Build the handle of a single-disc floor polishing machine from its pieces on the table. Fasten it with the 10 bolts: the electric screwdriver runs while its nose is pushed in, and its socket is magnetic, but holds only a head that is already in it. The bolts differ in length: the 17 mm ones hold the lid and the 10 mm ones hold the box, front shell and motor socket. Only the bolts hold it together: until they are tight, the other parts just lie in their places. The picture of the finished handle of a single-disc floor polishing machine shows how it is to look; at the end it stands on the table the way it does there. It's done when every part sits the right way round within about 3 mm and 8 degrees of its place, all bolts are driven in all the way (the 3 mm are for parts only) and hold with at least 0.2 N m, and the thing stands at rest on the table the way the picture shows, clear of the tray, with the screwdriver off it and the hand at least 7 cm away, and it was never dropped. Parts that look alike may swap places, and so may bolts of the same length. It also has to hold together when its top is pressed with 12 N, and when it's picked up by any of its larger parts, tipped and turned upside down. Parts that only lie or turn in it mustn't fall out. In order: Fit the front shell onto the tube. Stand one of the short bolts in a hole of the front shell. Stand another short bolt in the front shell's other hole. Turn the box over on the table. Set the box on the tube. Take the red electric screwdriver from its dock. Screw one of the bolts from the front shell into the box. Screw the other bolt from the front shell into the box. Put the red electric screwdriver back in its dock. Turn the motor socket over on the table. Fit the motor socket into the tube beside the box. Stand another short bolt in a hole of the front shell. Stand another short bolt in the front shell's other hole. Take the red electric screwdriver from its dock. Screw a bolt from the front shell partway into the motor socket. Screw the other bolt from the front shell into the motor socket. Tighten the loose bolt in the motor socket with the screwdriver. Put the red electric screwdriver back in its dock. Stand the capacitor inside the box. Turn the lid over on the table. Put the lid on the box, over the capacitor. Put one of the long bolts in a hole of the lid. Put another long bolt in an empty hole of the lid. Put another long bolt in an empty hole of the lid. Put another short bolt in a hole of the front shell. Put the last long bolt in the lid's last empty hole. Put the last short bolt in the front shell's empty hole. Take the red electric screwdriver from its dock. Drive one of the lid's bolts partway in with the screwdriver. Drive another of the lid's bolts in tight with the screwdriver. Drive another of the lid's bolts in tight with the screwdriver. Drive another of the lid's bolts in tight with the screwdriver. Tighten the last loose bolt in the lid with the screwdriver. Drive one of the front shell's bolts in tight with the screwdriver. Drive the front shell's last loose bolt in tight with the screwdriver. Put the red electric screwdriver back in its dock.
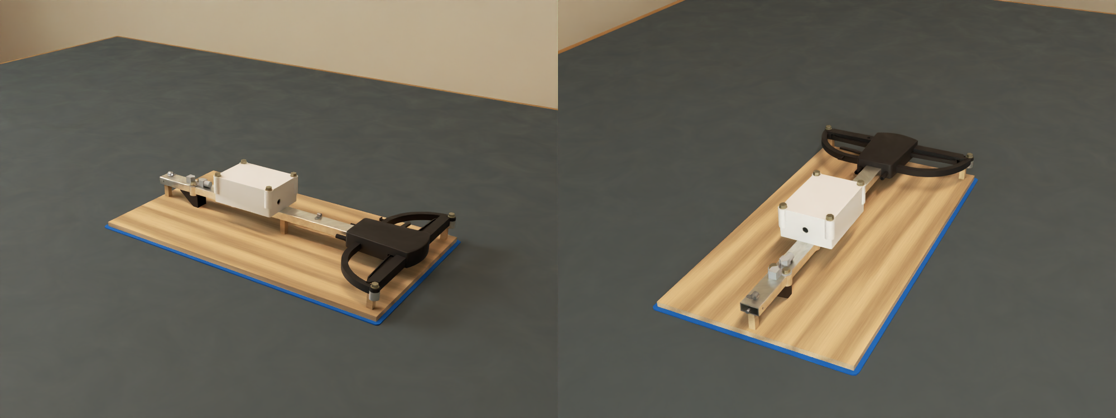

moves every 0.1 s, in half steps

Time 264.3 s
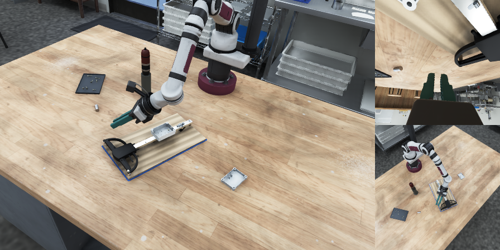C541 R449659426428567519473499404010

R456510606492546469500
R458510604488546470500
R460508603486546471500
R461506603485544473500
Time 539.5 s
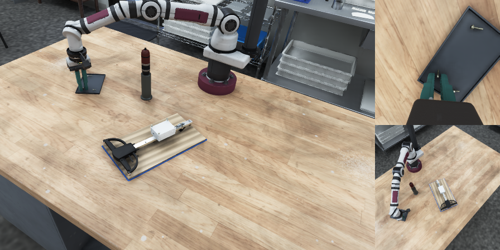C541 R409675491496600502585502552010

hold
hold
R500502500500500500497
hold
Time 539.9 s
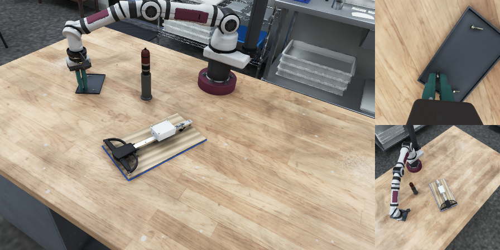C541 R409675491496600502585502552006

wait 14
R500498500
R500486500
R504470492503492501500
R512454477509476503500
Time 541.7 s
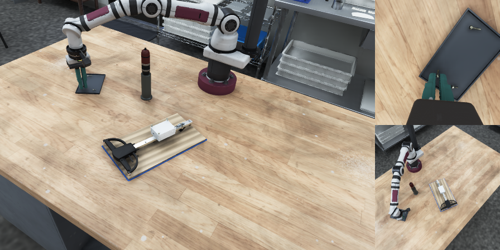C541 R409671490495600503583502556006

R523446459520456502500
R534448441530436501500
R542452428536422501500
R545454423540416500500
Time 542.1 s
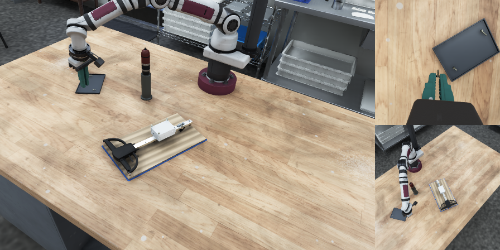C541 R416660478487597521548488587006

R544458421541414497500
R544462421543416497500
R543466423543416497500
R543470425543418497500
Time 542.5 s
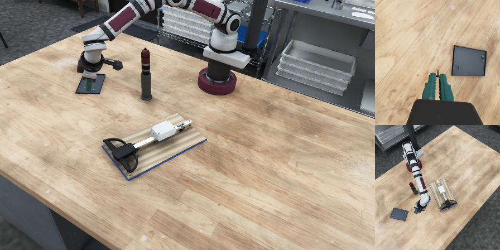C541 R425652463470588537490459591006

R543474425546418498500
R545476423548420499500
R548480422548420499500
R548484420550422499500
